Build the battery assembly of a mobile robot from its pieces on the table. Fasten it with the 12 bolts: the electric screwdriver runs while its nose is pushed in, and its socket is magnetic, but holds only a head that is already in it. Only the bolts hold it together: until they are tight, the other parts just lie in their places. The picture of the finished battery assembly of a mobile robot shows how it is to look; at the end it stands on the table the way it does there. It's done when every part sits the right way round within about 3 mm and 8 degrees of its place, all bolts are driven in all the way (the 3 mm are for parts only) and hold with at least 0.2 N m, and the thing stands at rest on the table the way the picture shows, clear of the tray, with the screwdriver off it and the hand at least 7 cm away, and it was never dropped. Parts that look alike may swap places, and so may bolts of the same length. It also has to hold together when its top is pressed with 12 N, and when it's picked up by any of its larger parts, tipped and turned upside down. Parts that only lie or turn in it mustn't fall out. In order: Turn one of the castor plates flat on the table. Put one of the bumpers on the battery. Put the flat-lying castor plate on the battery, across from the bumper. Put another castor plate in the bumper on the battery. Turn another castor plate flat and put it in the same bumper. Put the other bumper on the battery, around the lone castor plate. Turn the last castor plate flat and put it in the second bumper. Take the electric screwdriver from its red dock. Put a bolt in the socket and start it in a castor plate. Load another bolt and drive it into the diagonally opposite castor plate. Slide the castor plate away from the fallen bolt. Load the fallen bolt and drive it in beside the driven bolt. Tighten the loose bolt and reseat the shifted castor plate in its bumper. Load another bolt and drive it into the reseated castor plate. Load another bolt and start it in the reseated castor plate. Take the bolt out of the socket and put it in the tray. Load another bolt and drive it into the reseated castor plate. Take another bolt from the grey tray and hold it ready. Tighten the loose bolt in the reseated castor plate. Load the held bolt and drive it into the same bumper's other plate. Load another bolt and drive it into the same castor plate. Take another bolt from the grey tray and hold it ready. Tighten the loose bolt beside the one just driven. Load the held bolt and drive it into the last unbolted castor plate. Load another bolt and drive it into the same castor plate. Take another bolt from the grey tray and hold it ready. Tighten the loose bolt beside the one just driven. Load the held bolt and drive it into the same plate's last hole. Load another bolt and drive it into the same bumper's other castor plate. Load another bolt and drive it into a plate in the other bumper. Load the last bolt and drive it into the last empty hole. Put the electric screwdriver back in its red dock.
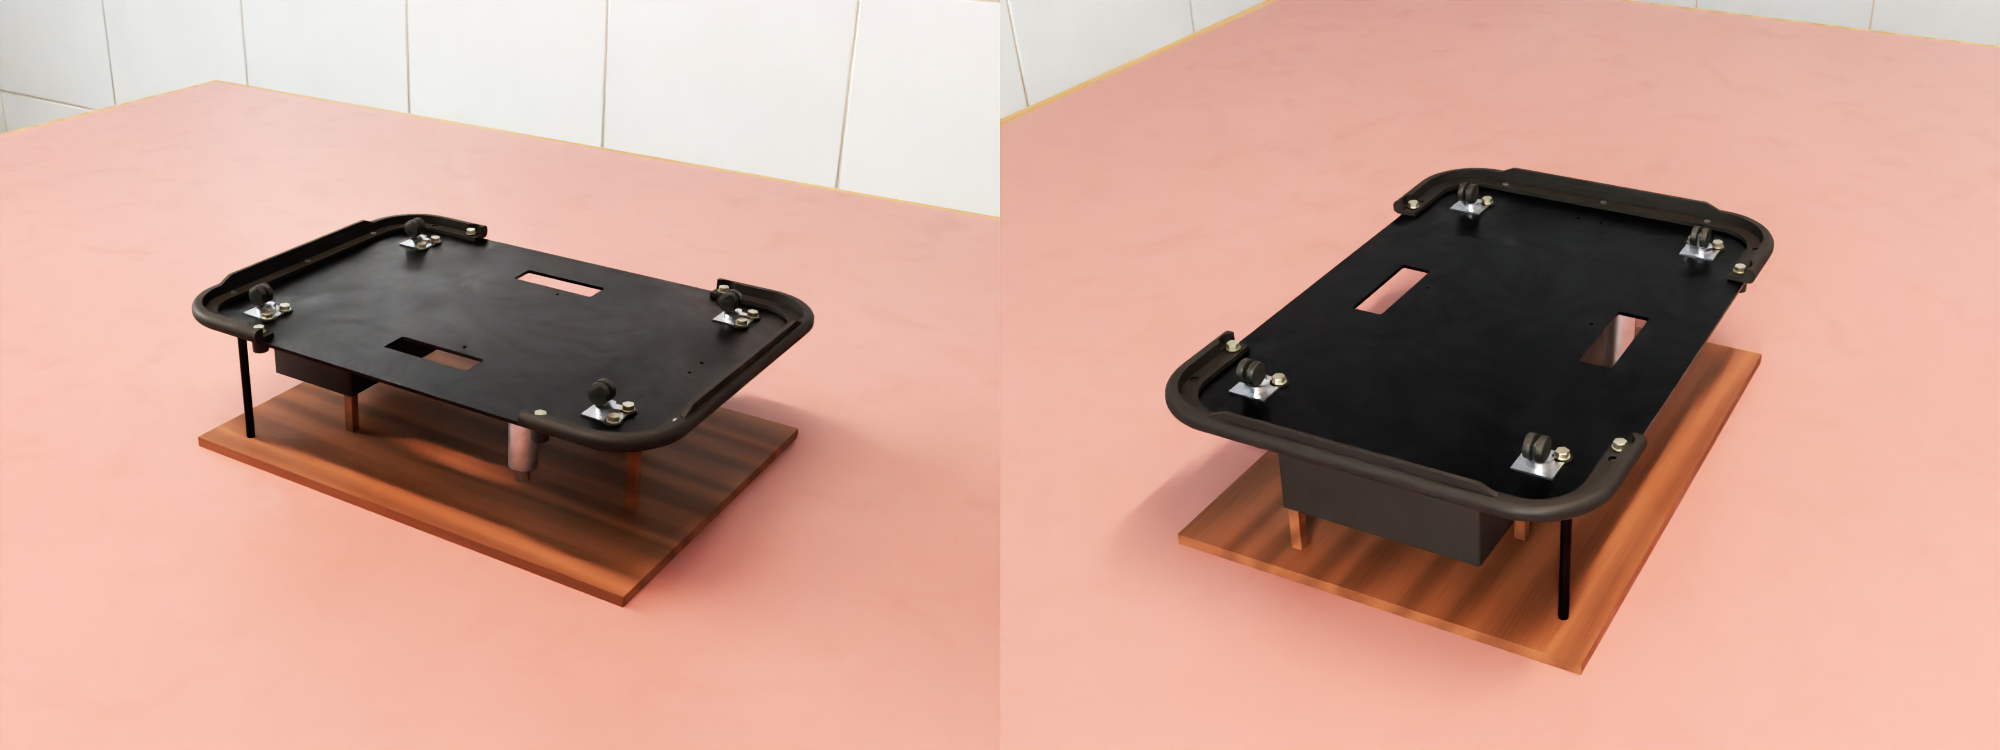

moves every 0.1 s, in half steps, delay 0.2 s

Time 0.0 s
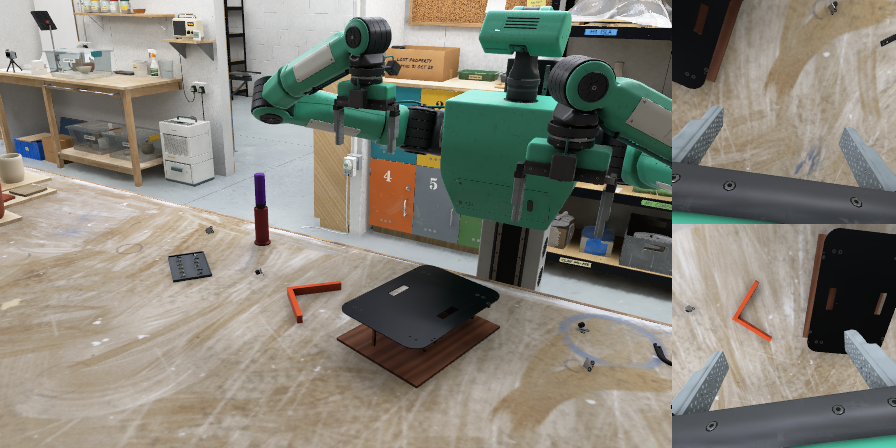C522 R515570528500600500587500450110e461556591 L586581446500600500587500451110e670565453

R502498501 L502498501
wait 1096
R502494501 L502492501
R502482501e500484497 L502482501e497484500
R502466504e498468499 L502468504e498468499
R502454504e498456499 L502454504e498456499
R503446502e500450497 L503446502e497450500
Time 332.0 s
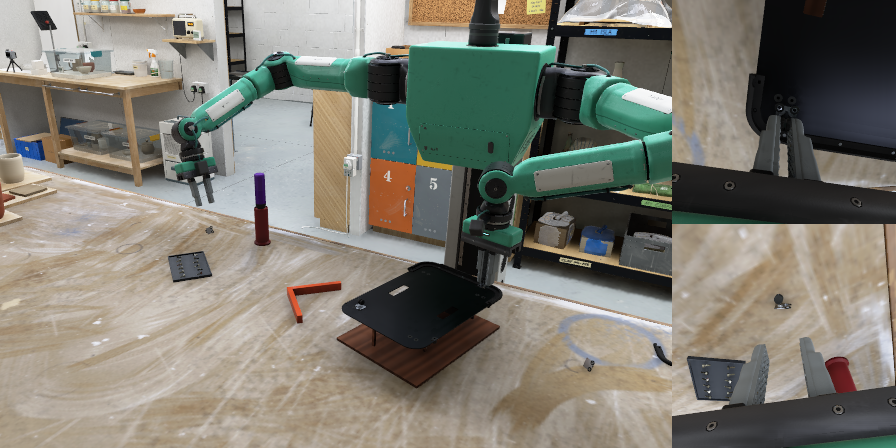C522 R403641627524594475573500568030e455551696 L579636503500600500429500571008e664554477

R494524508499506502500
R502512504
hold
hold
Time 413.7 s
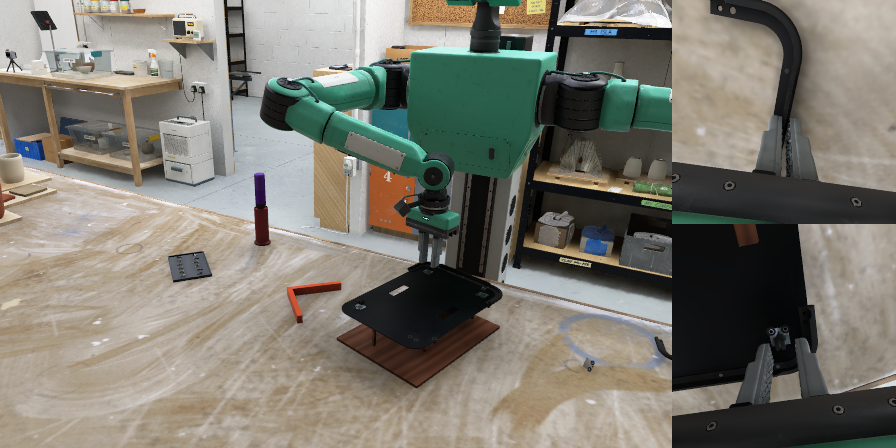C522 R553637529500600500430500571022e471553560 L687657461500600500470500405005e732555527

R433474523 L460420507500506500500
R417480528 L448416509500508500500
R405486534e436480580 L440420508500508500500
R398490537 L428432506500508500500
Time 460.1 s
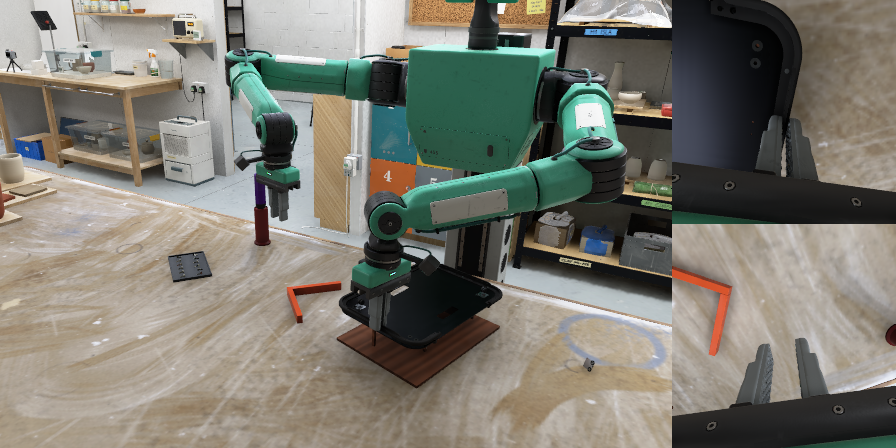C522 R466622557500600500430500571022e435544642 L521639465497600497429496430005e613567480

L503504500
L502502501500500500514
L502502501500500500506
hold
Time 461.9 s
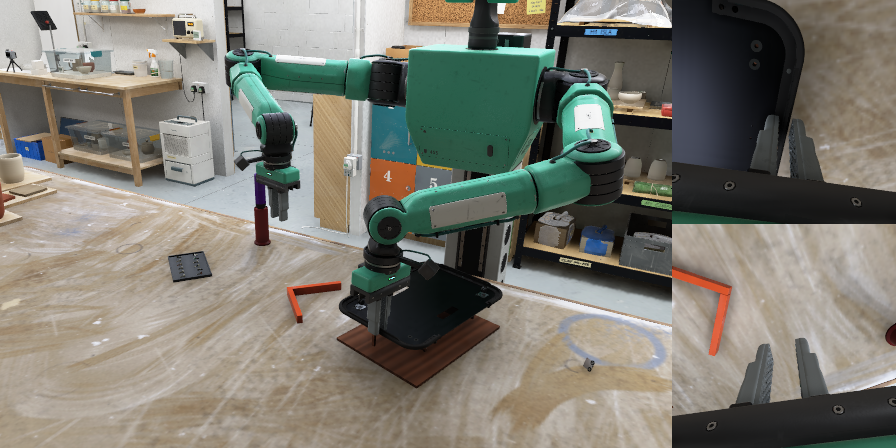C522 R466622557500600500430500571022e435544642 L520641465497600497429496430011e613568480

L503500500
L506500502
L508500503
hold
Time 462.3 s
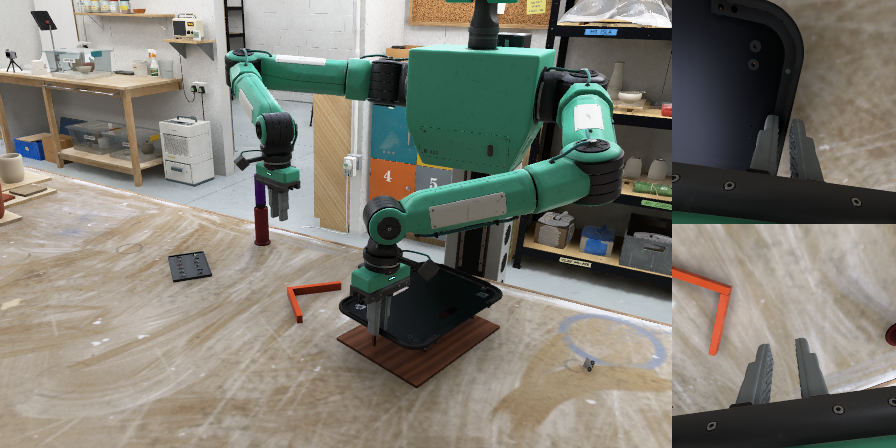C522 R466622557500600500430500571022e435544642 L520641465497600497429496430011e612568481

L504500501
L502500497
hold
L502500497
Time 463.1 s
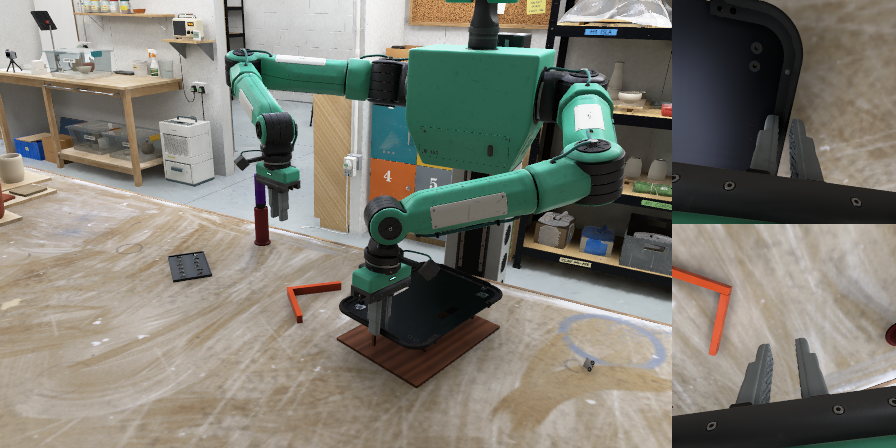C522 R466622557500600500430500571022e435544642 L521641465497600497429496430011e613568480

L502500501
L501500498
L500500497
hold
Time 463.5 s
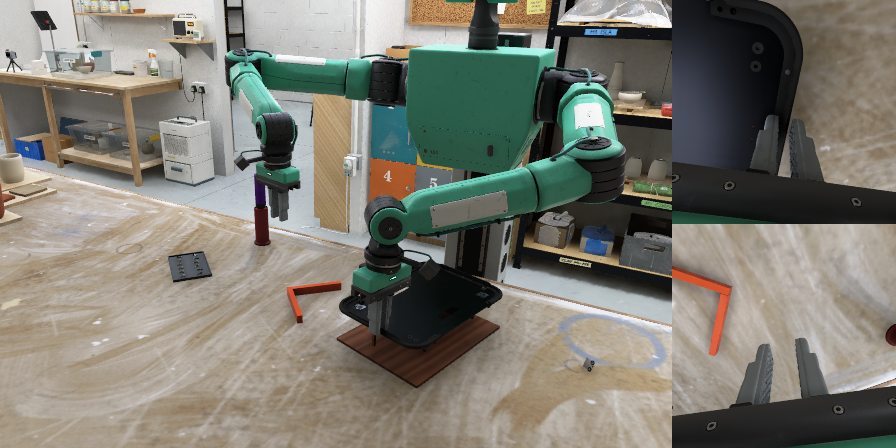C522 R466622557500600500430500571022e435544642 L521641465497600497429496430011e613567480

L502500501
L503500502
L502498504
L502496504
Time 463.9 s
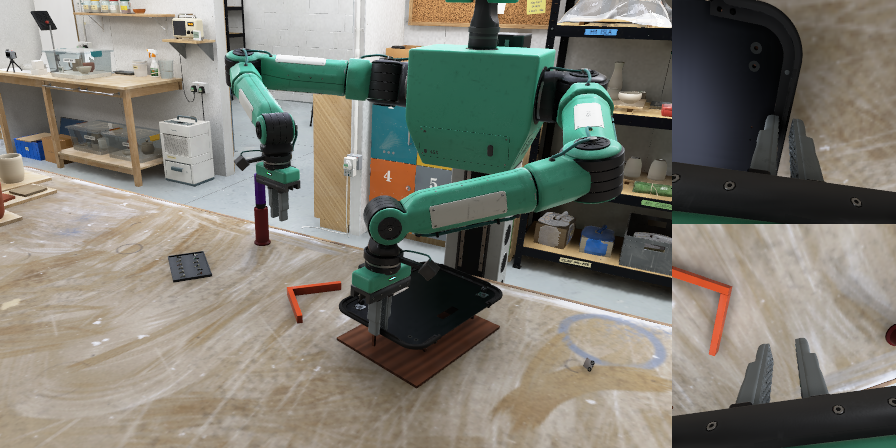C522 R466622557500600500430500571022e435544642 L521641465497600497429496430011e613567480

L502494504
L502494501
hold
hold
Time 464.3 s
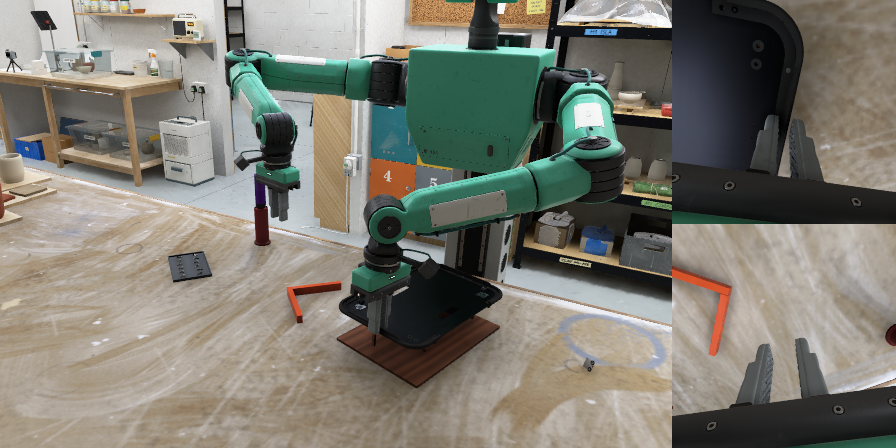C522 R466622557500600500430500571022e435544642 L521641466497600497429496430011e613566480

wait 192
L503496500
L503492500
L504486501
L509480502
L522474501
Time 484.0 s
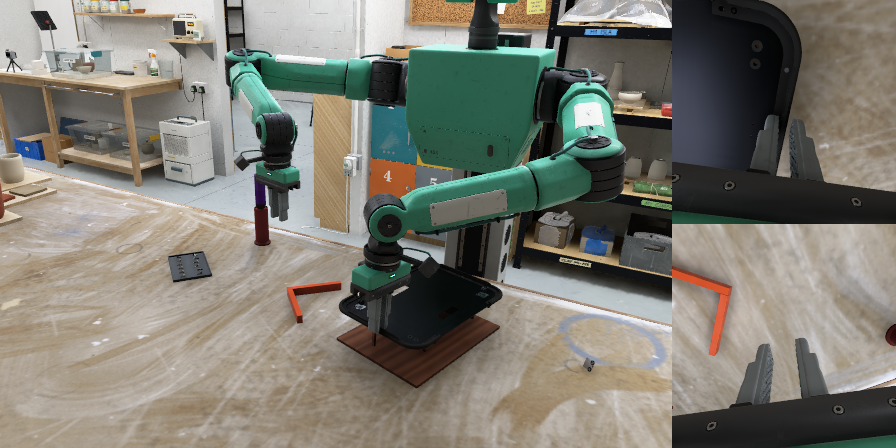C522 R466622557500600500430500571022e435544642 L520640465497600497429496430011e613566480

L535468503
L551468505501500498500
L567470507
L582474506
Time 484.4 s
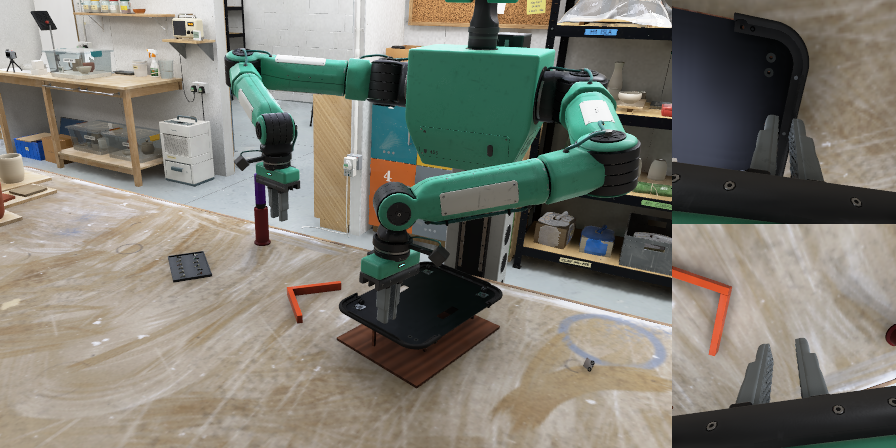C522 R466622557501600500430500571022e435544642 L526634466497600497429496430011e617563478

L595478506
L601484508
L606486509501500498500
L603488509502500497500
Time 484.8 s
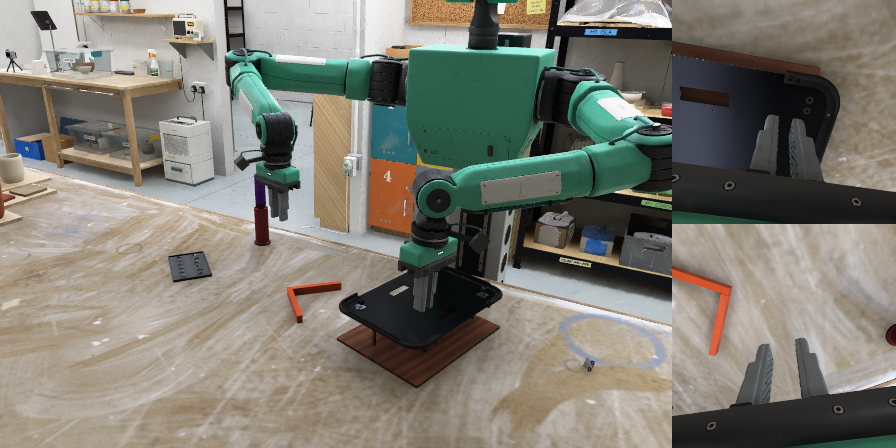C522 R466622557501600500430500571022e435544642 L544629467497600497429496430011e634560475

L604490507
L606490509503500500500
L610488509e599486518
L612486510501500498500
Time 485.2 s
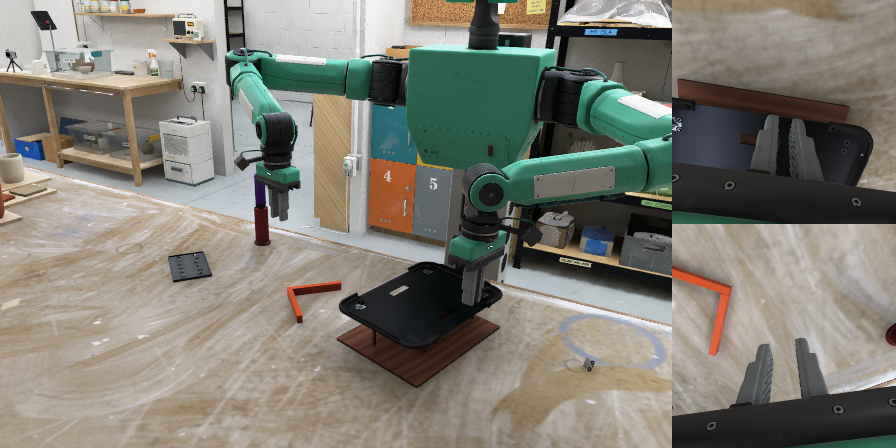C522 R466622557500600500430500571022e435544642 L566627469498600498429497430011e656558475

L608484513502500497500
L602486513
L593488512
L578490508
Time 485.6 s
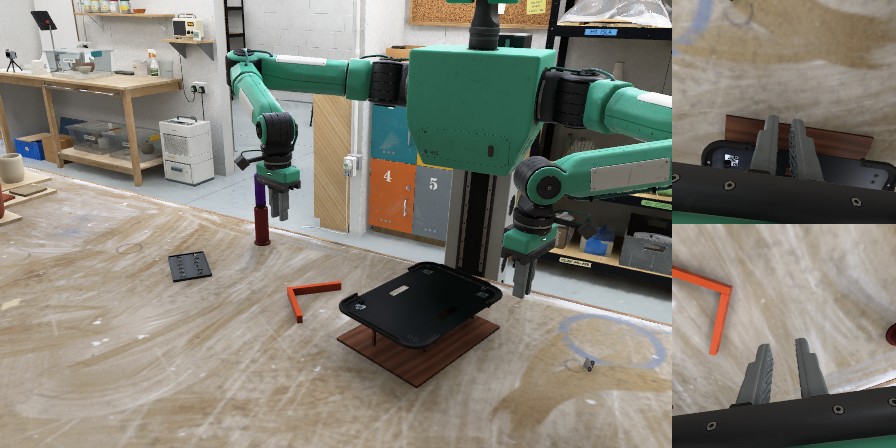C522 R466622557500600500430500571022e435544642 L589624472499600499429499430011e679555481

L562490506
L546494505501500498500
L531496505
L516498505
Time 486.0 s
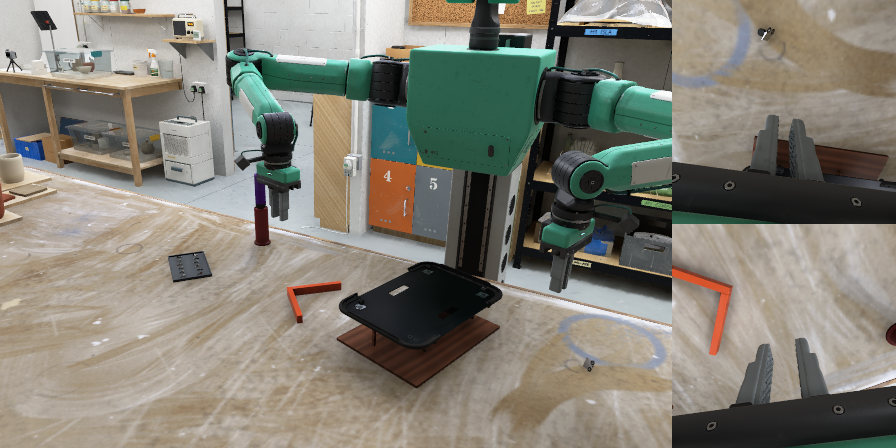C522 R466622557500600500430500571022e435544642 L605622473499600499429499430011e695554489

hold
hold
L502498501
hold
hold
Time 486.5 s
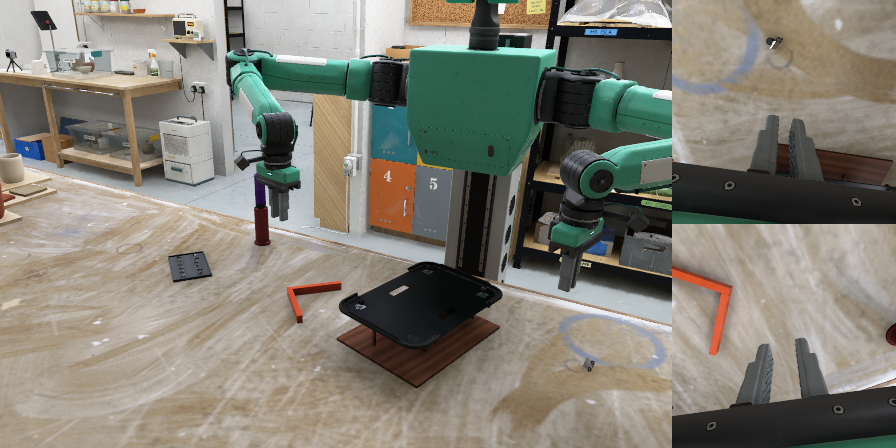C522 R466622557500600500430500571022e435544642 L608622473500600500429500430011e699554491

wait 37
R502490501e500490497 L500490503e497486498
R502476501e500476497 L500476503e497472498
R500460503e500460497 L502460501e497460498
R500450503e498450496 L502448501e497450498
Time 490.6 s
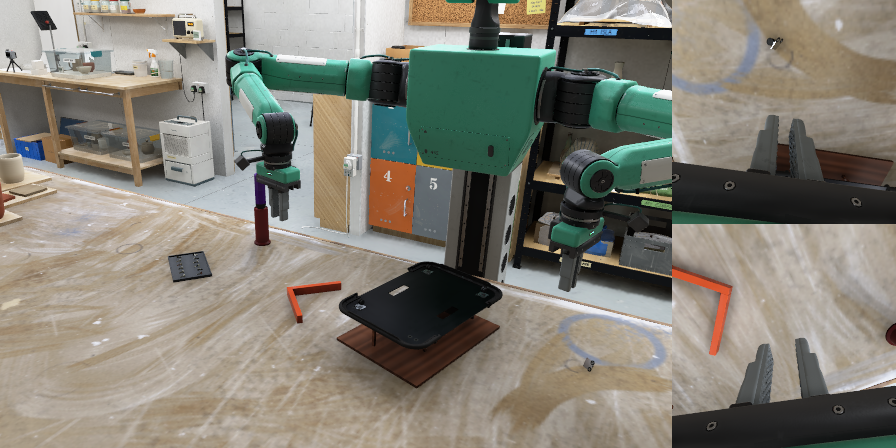C522 R466621557500600500430500571022e436544642 L608621474500600500429500430011e699553491

R502442501e499442494 L502442501e497442498
R502440501e499440494 L500442503e495440496
R502444501e498444496 L500444503e497446498
R502452501e498454496 L500452503e497454498
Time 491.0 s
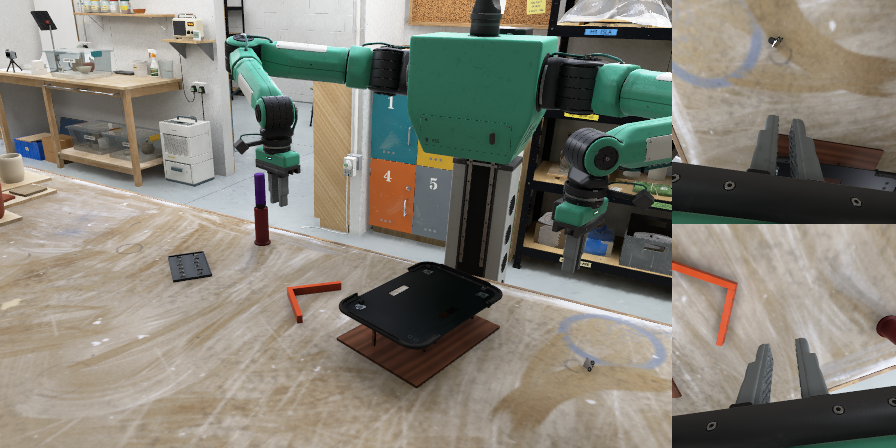C522 R466611557500600500430500571022e436533642 L608611474500600500429500430011e699542491

R500466503e498468496 L502466501
R500484503 L502484501
hold
hold
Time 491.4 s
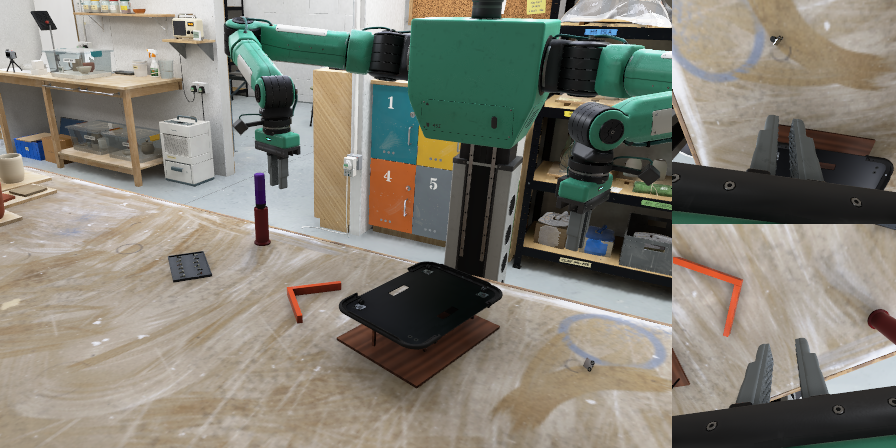C522 R466601557500600500430500571022e436523642 L608601474500600500429500430011e698532491

L500496500
hold
hold
hold
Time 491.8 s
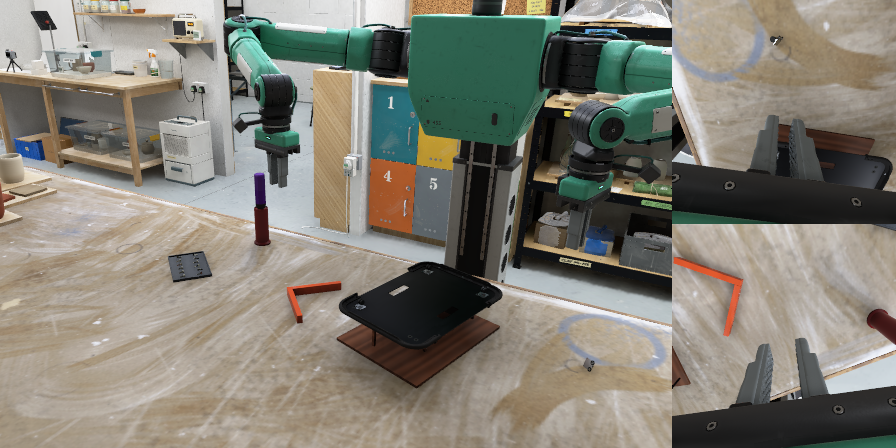C522 R466601557500600500430500571022e436523642 L608601473500600500429500430011e698531491

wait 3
B500499500
B500491500
B500481500
B500476500
B500482500
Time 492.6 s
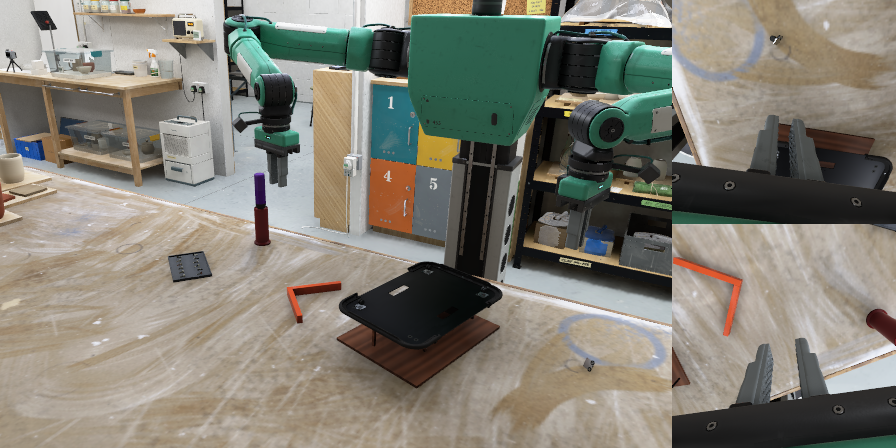C522 R465600557500600500430500571022e434523643 L607601474500600500429500430011e697531491

hold
B500499500
B500499500
B500498500
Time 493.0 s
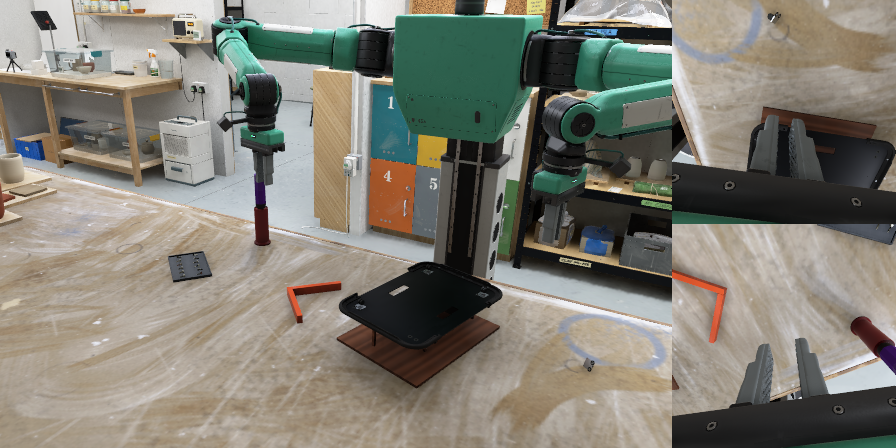C522 R457601562501600500430501571022e428523647 L599600479501600499429500430011e691531495

B500497500
B500495499
B500494499
B500493500
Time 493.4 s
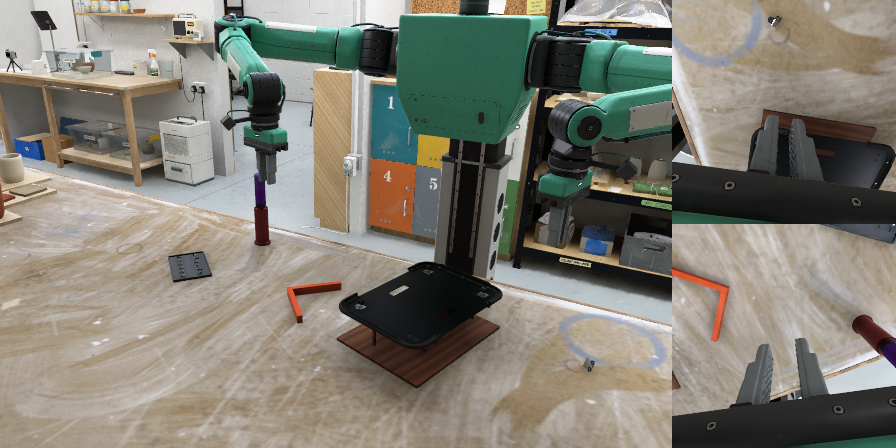C522 R458601561500600500430500571022e427523647 L600601478500600500429500430011e690531495

B500493501
B500493500
B500492500
B501491500
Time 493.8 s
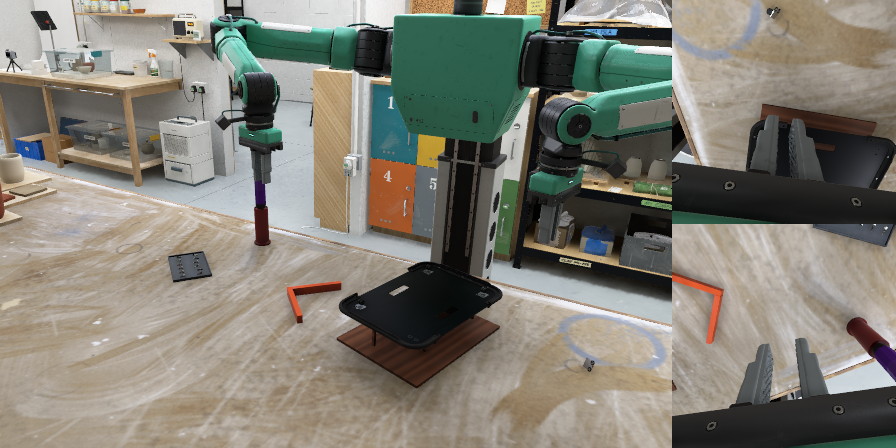C522 R455601563500600500430500571022e425523648 L597601480500600500429500430011e688531497

B501490500
B500490500
B500490500
B500490500
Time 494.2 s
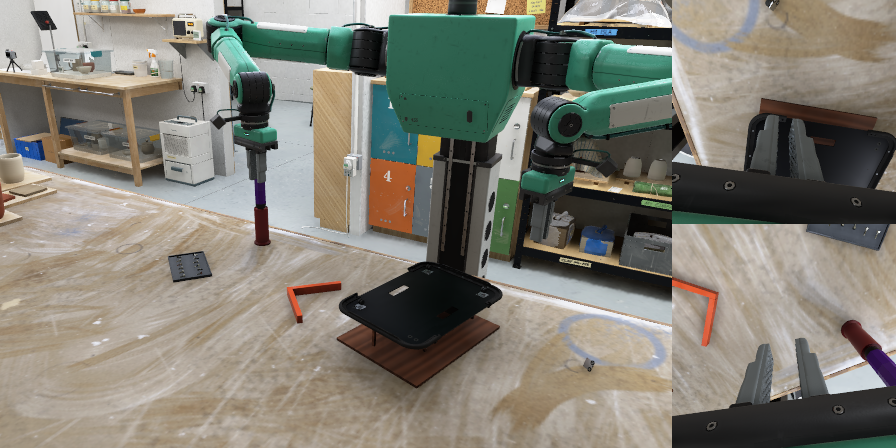C522 R452601565500600500430500571022e422523650 L594601481500600500429500430011e684531498

B500489500
B500489500
B500490499
B500490499
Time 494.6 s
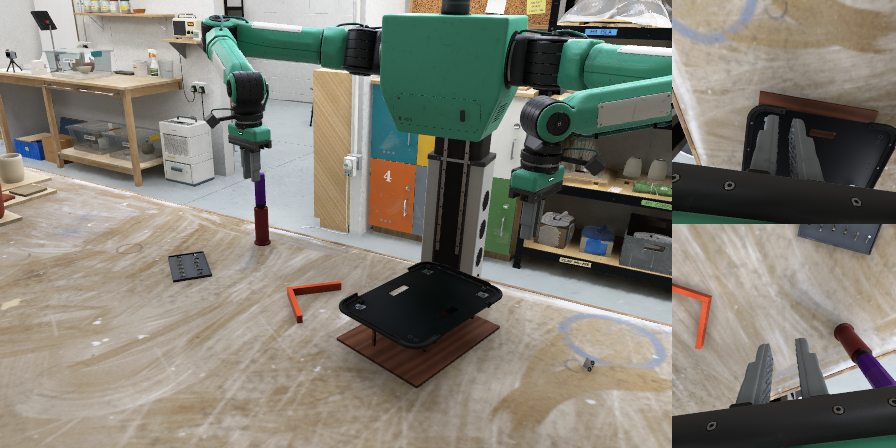C522 R448601567500600500430500571022e418523652 L590601484500600500429500430011e680531501

B500489500
B500489501
B500490500
B500491500
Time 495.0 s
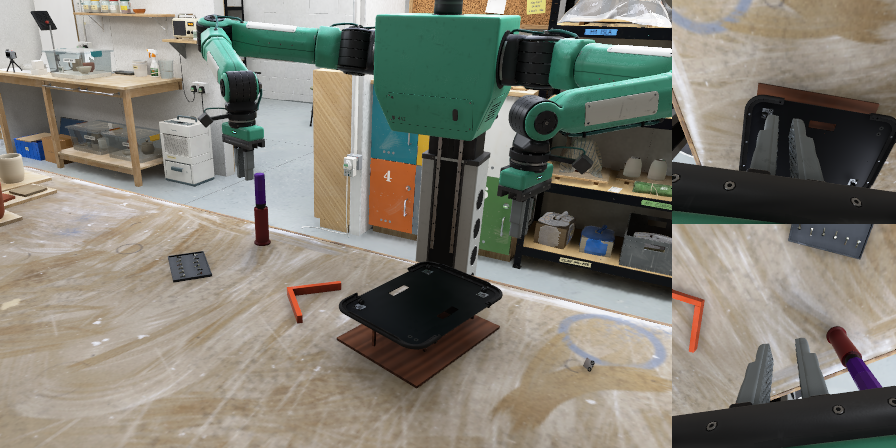C522 R444601570500600500430500571022e414523655 L586601486500600500429500430011e676531503

B500491500
B500491500
B500491500
B500492500
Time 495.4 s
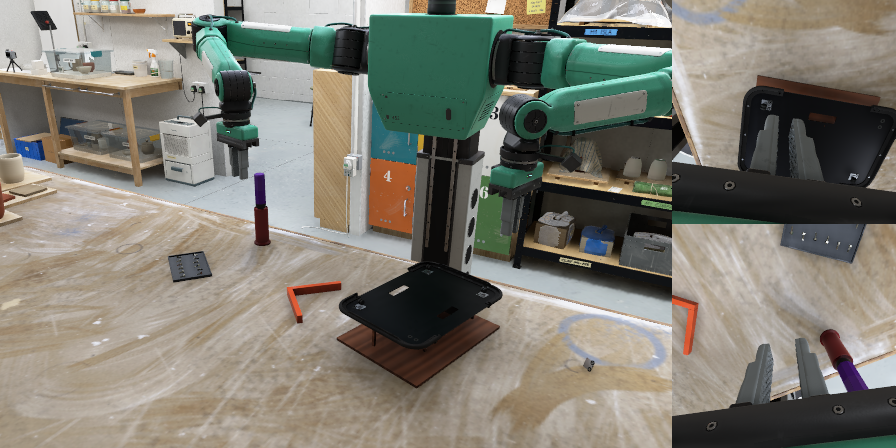C522 R440601572500600500430500571022e410523657 L582601488500600500429500430011e673531505

B500493500
B500494500
B500495500
B500496500
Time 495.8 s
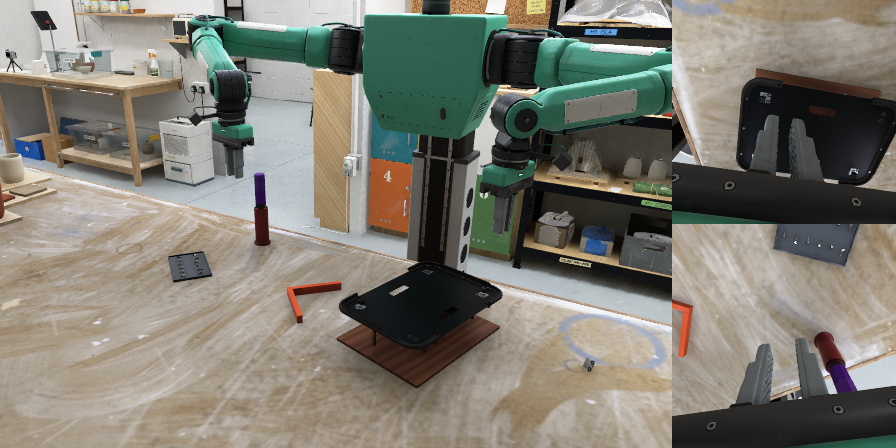C522 R437601574500600500430500571022e407523659 L579601490500600500429500430011e670531507

B500497500
B500497500
hold
hold
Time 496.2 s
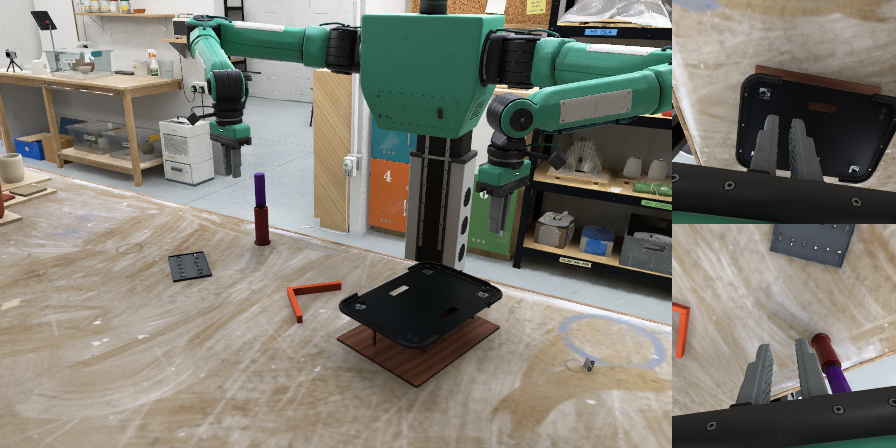C522 R436601574500600500430500571022e405523660 L577601491500600500429500430011e668531508

hold
hold
hold
hold
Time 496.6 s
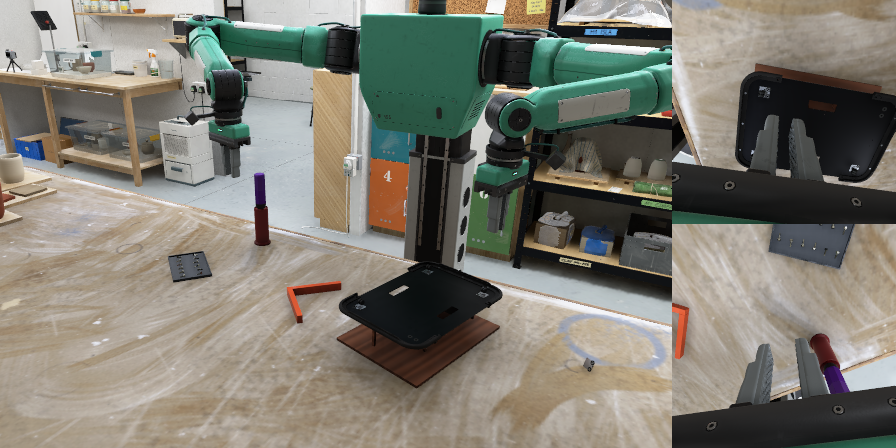C522 R435601575500600500430500571022e405523660 L577601491500600500429500430011e668531508

hold
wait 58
B491500500
B477500500
B464500500
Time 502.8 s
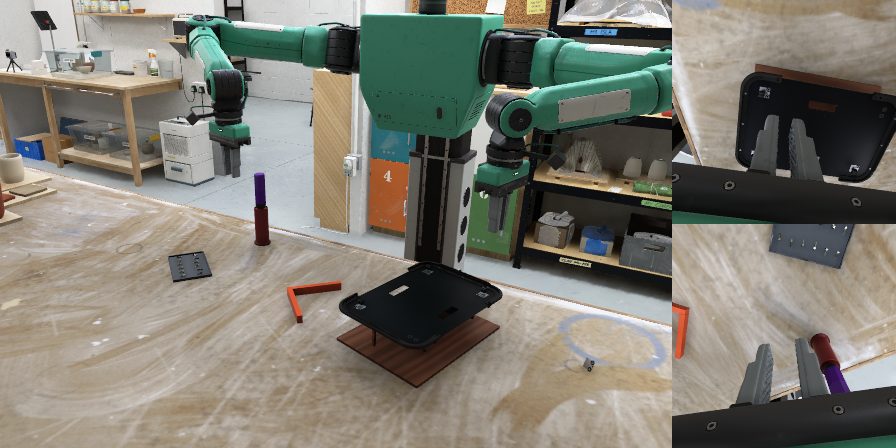C522 R435601575500600500430500571022e405523660 L577601491500600500429500430011e668531508

B460500500
B466500500
B480499500
B494495500
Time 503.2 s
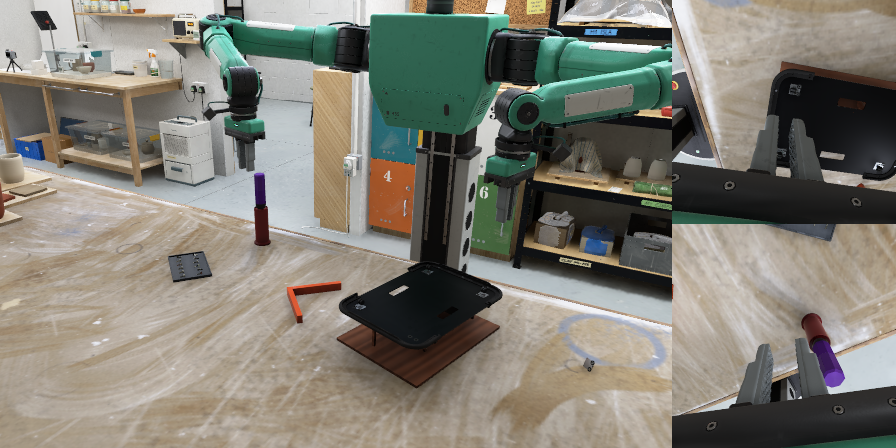C522 R444600589500600500430500571022e412523672 L586600505500600499429499430011e675531520

B501484500
B503469501
B502456501
B502447500
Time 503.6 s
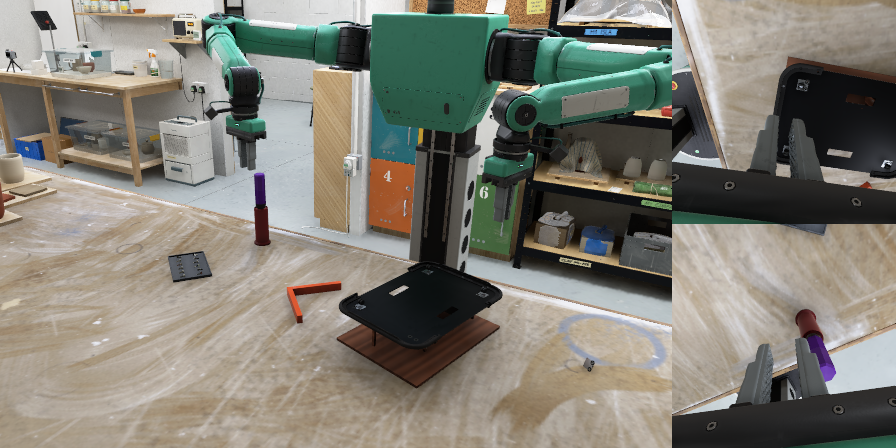C522 R441601591500600501430499571022e411523677 L583602507500600501429500430011e674531525

B501444500
B502446501
B502452501
B502464501
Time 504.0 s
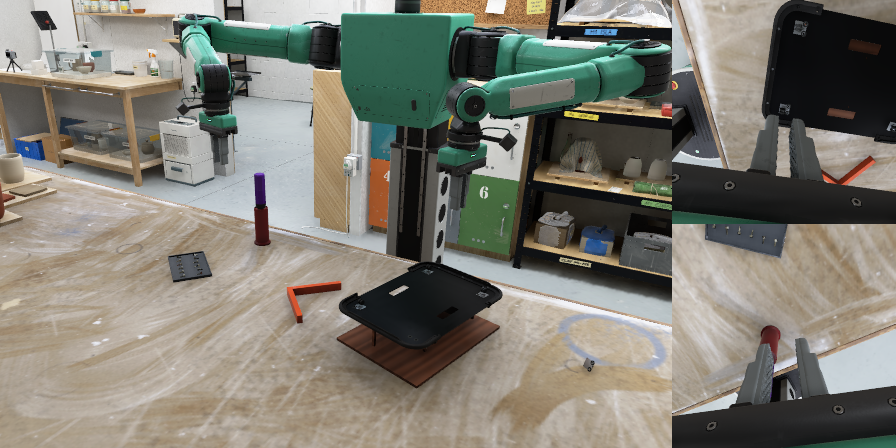C522 R420601604501600500430500571022e393523687 L562600520500600499429500430011e655531535

B501477500
hold
hold
hold
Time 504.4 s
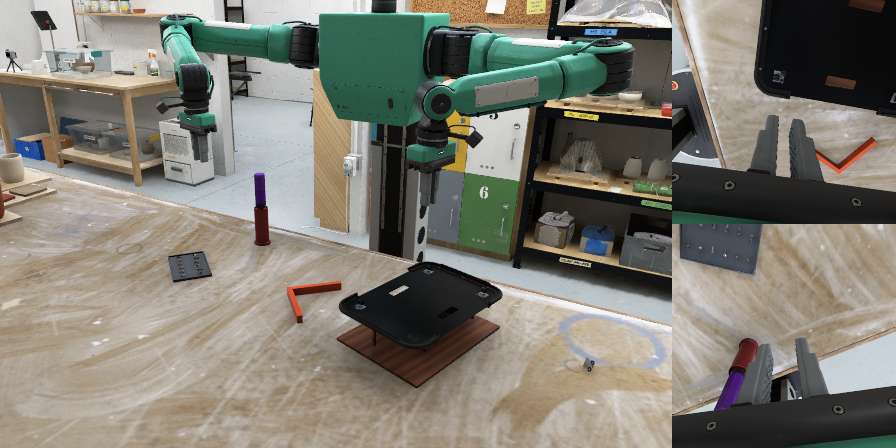C522 R407601609501600500430501571022e378523694 L549600526500600500429500430011e641531543

hold
hold
hold
hold
